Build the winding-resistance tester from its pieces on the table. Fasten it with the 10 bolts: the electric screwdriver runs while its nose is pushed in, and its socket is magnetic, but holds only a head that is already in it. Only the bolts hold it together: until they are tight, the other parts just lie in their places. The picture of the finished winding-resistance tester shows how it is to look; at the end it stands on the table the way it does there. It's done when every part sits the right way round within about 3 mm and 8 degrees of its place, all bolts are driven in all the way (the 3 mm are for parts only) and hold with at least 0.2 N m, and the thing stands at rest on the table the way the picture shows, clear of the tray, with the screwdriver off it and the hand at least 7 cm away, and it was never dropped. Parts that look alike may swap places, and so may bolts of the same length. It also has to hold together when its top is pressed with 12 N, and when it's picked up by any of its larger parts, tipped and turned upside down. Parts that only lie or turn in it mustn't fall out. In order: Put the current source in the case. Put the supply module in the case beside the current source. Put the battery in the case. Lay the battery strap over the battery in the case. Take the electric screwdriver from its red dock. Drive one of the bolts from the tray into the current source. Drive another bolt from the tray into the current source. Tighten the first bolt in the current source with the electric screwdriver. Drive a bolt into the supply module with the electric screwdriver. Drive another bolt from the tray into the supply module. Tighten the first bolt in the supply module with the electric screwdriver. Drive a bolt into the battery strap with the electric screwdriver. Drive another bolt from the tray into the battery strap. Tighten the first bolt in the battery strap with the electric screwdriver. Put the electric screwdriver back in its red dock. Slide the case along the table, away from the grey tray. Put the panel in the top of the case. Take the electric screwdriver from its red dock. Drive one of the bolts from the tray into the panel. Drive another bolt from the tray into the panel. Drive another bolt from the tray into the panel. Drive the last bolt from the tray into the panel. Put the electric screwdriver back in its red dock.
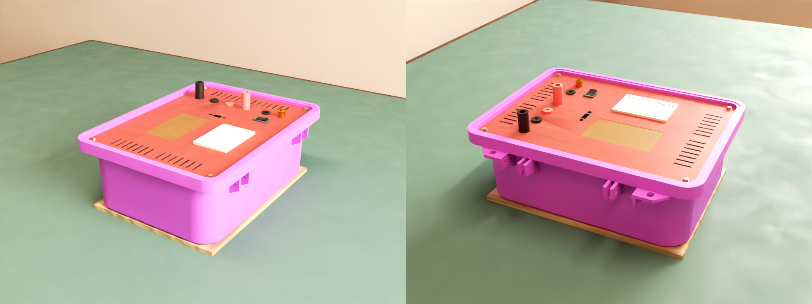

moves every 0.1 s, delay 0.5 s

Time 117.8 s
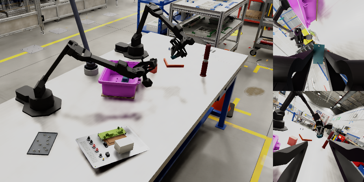C531 R534662602552503585574448457047 L564673634459536416564577503020

L462477468489505508500
L474480477491504505500
L486482486494502503500
L495484492
L499486495496500500500
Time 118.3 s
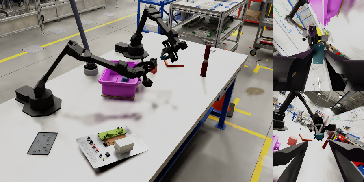C531 R534662602552503585574448457047 L544666615447515416549586485020

hold
hold
hold
hold
hold
